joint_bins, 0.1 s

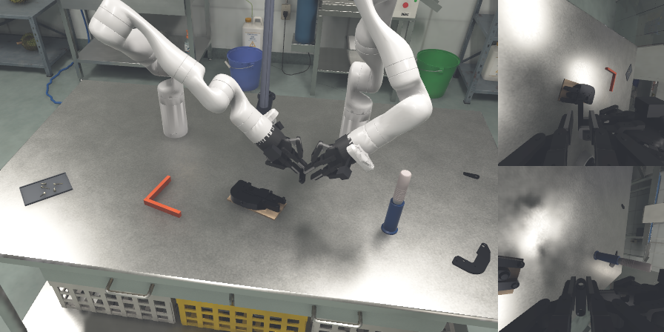R joints 0 51 -61 106 35 13 112, 402 149 172, -1 71 -70, 0 70 71, 15. L joints 12 31 35 115 -61 76 58, 440 197 189, 0 -71 -71, 0 -71 71, 23. Camera 1390 158 978, -76 -12 -64, -15 99 0

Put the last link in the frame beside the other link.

128 128 128 128 128 128 128 1 127 127 129 126 130 130 127 70
